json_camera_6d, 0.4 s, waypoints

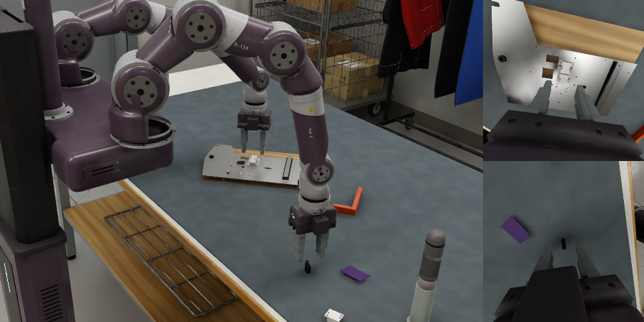R 156 210 1343, -2 89 45, -93 14 -33, 46. L 37 -38 1790, -2 90 44, 99 9 -14, 46. Base. Camera 845, 2 -89 -45
{"right": {"position": [0.156, 0.210, 1.343], "rotation": [0.356, 0.425, -0.832, -0.934, 0.144, -0.327], "gripper": 0.046}, "left": {"position": [0.037, -0.038, 1.790], "rotation": [0.169, -0.427, 0.888, 0.985, 0.095, -0.142], "gripper": 0.046}, "base": [0.000, 0.000, 0.000]}

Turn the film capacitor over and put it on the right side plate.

{"right": {"position": [0.156, 0.218, 1.350], "rotation": [0.354, 0.422, -0.835, -0.935, 0.146, -0.323], "gripper": 0.039}, "left": {"position": [0.036, -0.039, 1.791], "rotation": [0.163, -0.436, 0.885, 0.986, 0.092, -0.136], "gripper": 0.046}, "base": [0.000, 0.000, 0.000]}
